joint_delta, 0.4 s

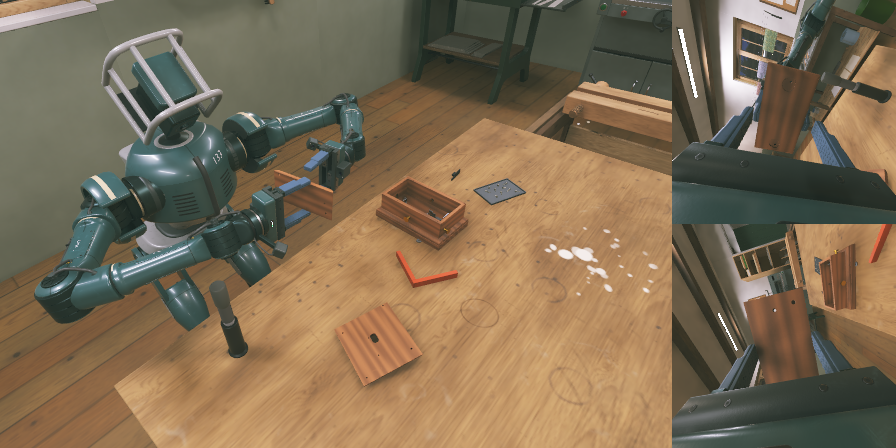R joints 98 37 -85 101 -19 26 31, 460 65 340, 4 100 -7, -5 -7 -100, 74. L joints 103 72 -94 118 4 31 10, 429 113 339, 22 -97 6, -5 -7 -100, 82. Torso joints 253. Base. Camera 1054 -419 905, -55 53 -65, 72 69 -5

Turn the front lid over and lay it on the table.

R501501500501499500500490 L499496501501500494499500
